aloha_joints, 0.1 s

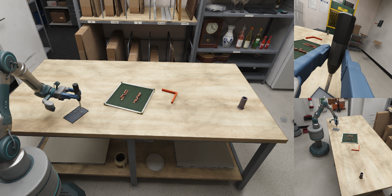R joints -1 33 121 -79 93 -24, 446 -233 171, -16 -99 -2, -99 16 -2, 32. Torso joints 11. Base. Camera -473 -708 926, 77 2 -63, 3 -100 1
[-0.024, 0.570, 2.119, -1.387, 1.627, -0.422, 0.36, 0.011, 0.000, 0.000, 0.000]

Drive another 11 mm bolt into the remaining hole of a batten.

[-0.066, 0.611, 2.131, -1.351, 1.675, -0.382, 0.01, 0.011, 0.000, 0.000, 0.000]
